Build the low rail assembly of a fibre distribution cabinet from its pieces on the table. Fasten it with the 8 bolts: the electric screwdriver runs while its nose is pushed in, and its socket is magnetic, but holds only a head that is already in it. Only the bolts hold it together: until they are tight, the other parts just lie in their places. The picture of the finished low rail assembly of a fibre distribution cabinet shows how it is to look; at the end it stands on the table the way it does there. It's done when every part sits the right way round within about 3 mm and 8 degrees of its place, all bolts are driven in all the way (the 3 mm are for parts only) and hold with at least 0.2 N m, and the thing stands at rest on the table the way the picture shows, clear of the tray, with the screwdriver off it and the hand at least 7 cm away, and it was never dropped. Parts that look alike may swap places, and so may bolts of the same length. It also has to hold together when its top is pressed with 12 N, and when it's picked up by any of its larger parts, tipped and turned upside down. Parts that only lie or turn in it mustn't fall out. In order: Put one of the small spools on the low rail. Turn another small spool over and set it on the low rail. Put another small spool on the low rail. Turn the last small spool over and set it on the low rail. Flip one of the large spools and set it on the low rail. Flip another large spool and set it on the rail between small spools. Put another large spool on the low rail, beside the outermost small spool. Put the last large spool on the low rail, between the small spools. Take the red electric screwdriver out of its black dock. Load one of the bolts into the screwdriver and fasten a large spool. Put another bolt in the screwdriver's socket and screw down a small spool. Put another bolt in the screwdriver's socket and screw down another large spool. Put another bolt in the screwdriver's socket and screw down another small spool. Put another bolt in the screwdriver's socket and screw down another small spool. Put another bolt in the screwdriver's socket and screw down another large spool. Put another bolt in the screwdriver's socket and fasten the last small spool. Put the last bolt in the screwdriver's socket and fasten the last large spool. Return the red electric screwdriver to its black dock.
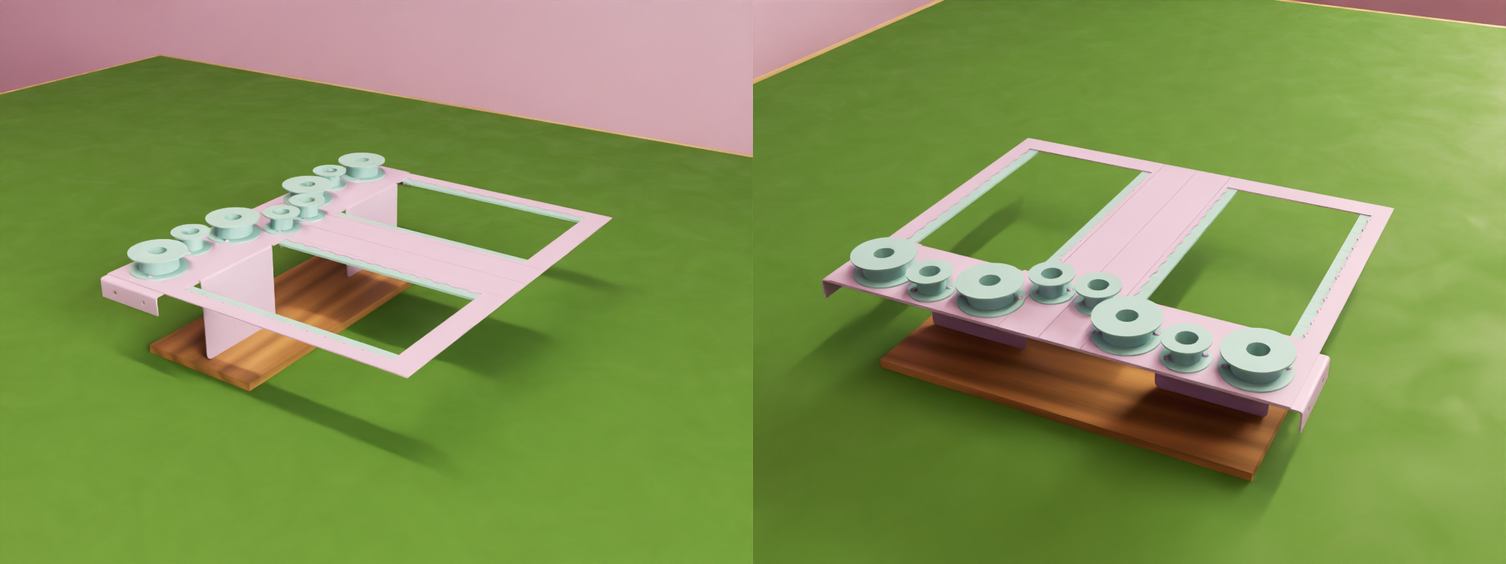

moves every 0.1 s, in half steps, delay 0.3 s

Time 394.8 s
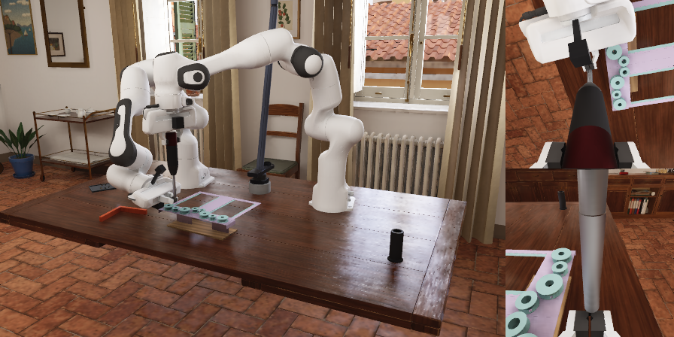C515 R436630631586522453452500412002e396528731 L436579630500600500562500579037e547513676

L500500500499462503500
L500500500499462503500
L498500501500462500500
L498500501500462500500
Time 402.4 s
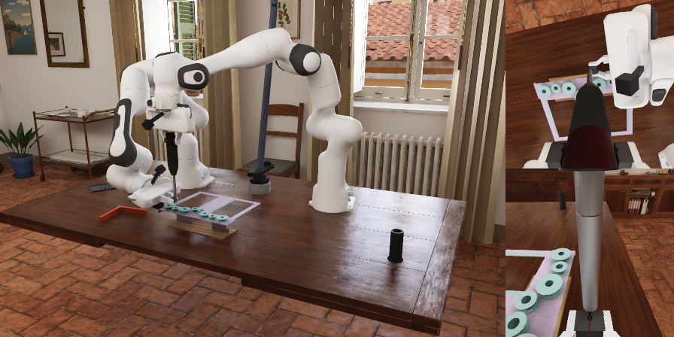C515 R436630630586522453452500412001e396528731 L436579631500600500422500562037e545513679

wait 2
L500498500
L500496500
L500490500500506500500
L500484500500518500500
L496480498498538501500
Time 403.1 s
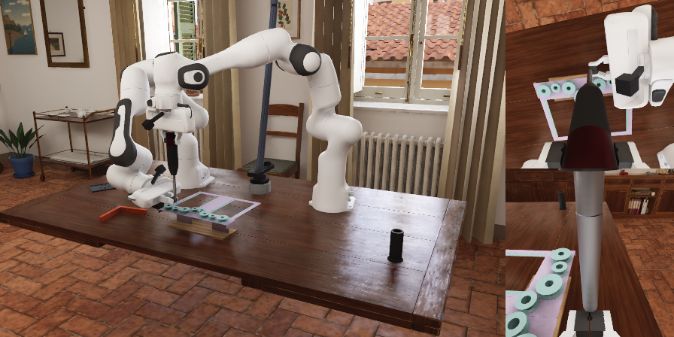C515 R436630630586522453452500412001e396528731 L436579631500600500422500563037e545513679

L495480496498554501500
L496482498500564500500
R500502500 L497484502501566502500
L497484502501556502500
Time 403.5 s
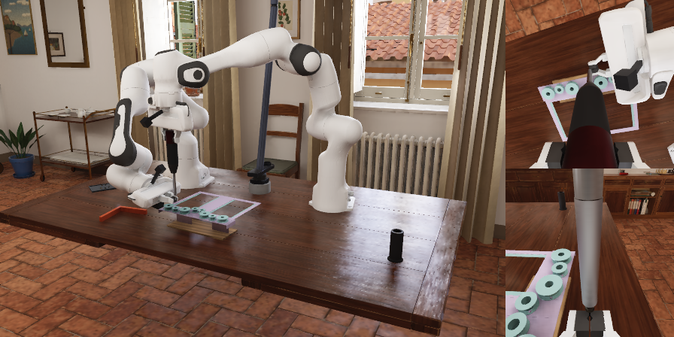C515 R436630630586521453452500412001e396528731 L436576631500600499437501577037e545513678

L498488501500540500500
L498494501499522498500
L498496501500508500500
hold
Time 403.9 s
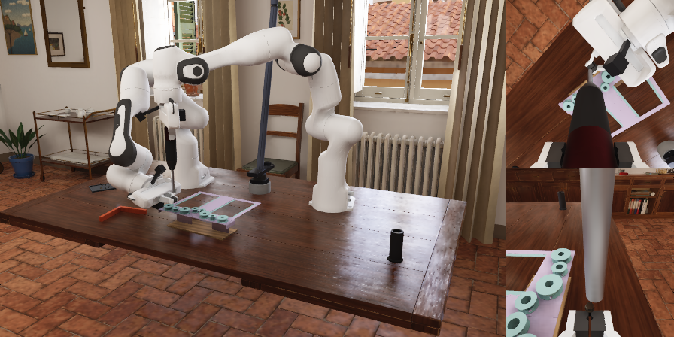C515 R436630630586521453452500412002e396528731 L435573631499600500476500597037e546513678

hold
hold
hold
L500498500500502500500
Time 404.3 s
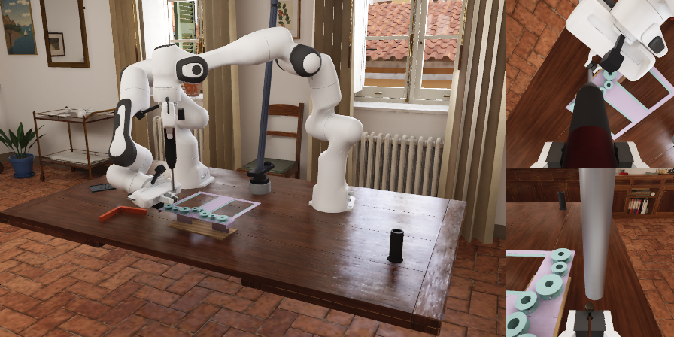C515 R436630630586521453452500412002e396528731 L435573631499600500483500599037e546513677

hold
hold
hold
hold
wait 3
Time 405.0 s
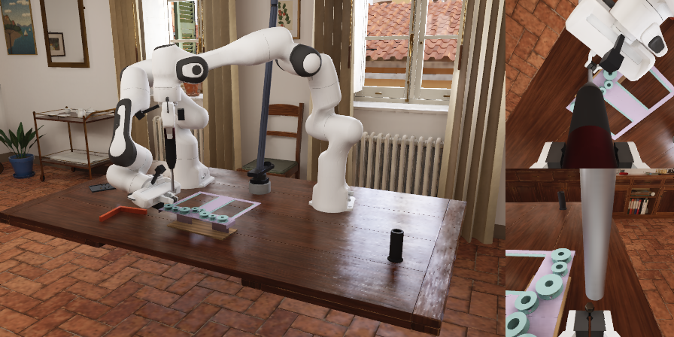C515 R436630630586521453452500412002e396528731 L435573631499600500484500599037e546513677

hold
L503500501
L504504499
L507508500
L507510500
L504510499
L503510501
L500508500
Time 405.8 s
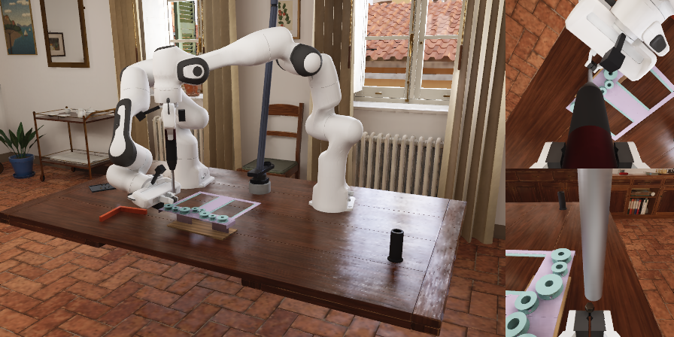C515 R436630630586521453452500412002e396528731 L436575631499600500484500599037e546512678

R500498500 L500504500
hold
hold
hold
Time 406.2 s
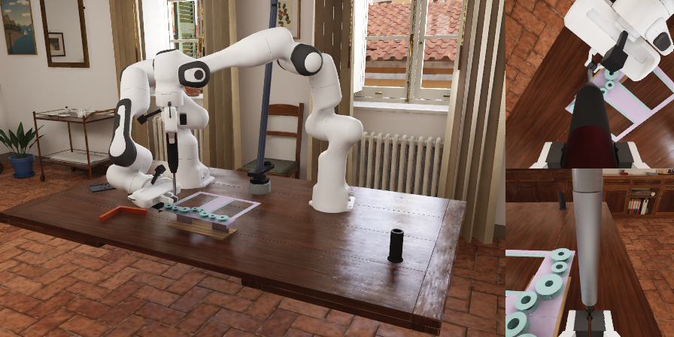C515 R436630630586521453452500412002e396528731 L437577631499600500484500599037e546512678

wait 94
L500498500
L500500500
L500504500
L500506500
L500504500500504500500
